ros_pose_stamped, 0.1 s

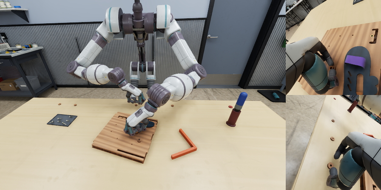R 488 -1 17, 0 0 -100, 26 97 0, 16, tips 24 32 133, 26 84 135, 8 54 93. L 763 40 21, 0 0 -100, -50 87 0, 2, tips 24 -42 133, 27 -75 135, 9 -55 81. Base. Camera 1233 127 550, -85 -9 -52, -8 100 -3
right_pose: {position: {x: 0.4881, y: -0.0008, z: 0.0165}, orientation: {x: 0.130, y: 0.991, z: 0.000, w: 0.001}}
right_gripper: {position: 0.0160}
right_thumb: {thumb_x: 0.0238, thumb_y: 0.0325, thumb_z: 0.1328}
right_index: {index_x: 0.0257, index_y: 0.0836, index_z: 0.1347}
right_middle: {middle_x: 0.0085, middle_y: 0.0542, middle_z: 0.0929}
left_pose: {position: {x: 0.7632, y: 0.0398, z: 0.0210}, orientation: {x: 0.257, y: -0.966, z: 0.001, w: 0.000}}
left_gripper: {position: 0.0025}
left_thumb: {thumb_x: 0.0243, thumb_y: -0.0422, thumb_z: 0.1326}
left_index: {index_x: 0.0266, index_y: -0.0750, index_z: 0.1348}
left_middle: {middle_x: 0.0089, middle_y: -0.0553, middle_z: 0.0805}
base: {forward: 0.0000, left: 0.0000, turn_left: 0.000}

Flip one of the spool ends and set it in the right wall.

right_pose: {position: {x: 0.4882, y: -0.0008, z: 0.0167}, orientation: {x: 0.130, y: 0.991, z: 0.000, w: 0.001}}
right_gripper: {position: 0.0161}
right_thumb: {thumb_x: 0.0238, thumb_y: 0.0324, thumb_z: 0.1328}
right_index: {index_x: 0.0256, index_y: 0.0836, index_z: 0.1347}
right_middle: {middle_x: 0.0085, middle_y: 0.0542, middle_z: 0.0931}
left_pose: {position: {x: 0.7635, y: 0.0398, z: 0.0211}, orientation: {x: 0.257, y: -0.966, z: 0.001, w: 0.000}}
left_gripper: {position: 0.0002}
left_thumb: {thumb_x: 0.0243, thumb_y: -0.0432, thumb_z: 0.1326}
left_index: {index_x: 0.0266, index_y: -0.0740, index_z: 0.1348}
left_middle: {middle_x: 0.0089, middle_y: -0.0545, middle_z: 0.0812}
base: {forward: -0.0001, left: -0.0001, turn_left: 0.000}
